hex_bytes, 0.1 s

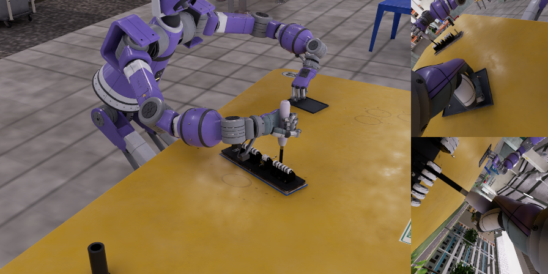R 268 729 1377, 97 5 -22, 22 6 97, 0, tips 35 64 102, 20 40 65, 5 39 65, -10 38 58. L 347 907 1948, 0 100 0, 60 0 80, 0, tips 18 -41 105, 19 -54 106, 6 -45 63, -10 -43 56. Base. Camera 905, -2 48 88, 100 3 0

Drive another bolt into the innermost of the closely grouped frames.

810801805800800800FFF800800800800800800800800800800800800800800800800800800FEE800800800800800800800800800800800800800800800
